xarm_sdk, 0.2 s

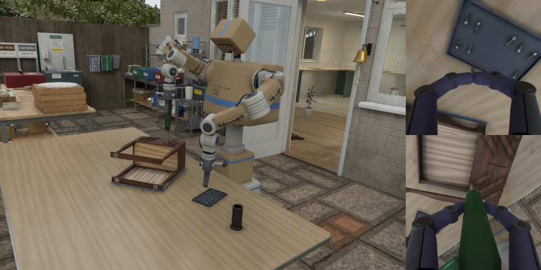R 386 -79 301, 2 -4 -100, -68 -73 1, 23, tips 0 -18 145, 0 21 146. L 355 230 48, -8 -16 -98, 67 72 -17, 0, tips 0 7 129, 0 -6 130. Base. Camera 1124 1257 654, -56 -78 -28, -82 57 4
right.set_servo_cartesian([385.5, -79.0, 300.5, 179.2, -2.2, -42.9])
right.set_gripper_position(152)
right.move_thumb(0.0, -18.4, 144.8)
right.move_index(0.0, 20.7, 146.1)
left.set_servo_cartesian([355.3, 229.8, 48.4, -170.1, 2.7, 137.5])
left.set_gripper_position(0)
left.move_thumb(0.0, 6.5, 129.0)
left.move_index(0.0, -6.4, 129.9)
base.move(0.0, 0.0, 0.0)

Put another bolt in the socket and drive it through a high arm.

right.set_servo_cartesian([383.5, -80.6, 310.2, 180.1, -2.7, -40.9])
right.set_gripper_position(51)
right.move_thumb(0.0, 8.1, 132.0)
right.move_index(0.0, -20.4, 123.8)
left.set_servo_cartesian([355.6, 224.9, 53.8, -166.8, 2.4, 148.6])
left.move_thumb(0.0, -2.0, 122.7)
left.move_index(0.0, 9.6, 118.4)
base.move(0.0, -0.2, 0.0)
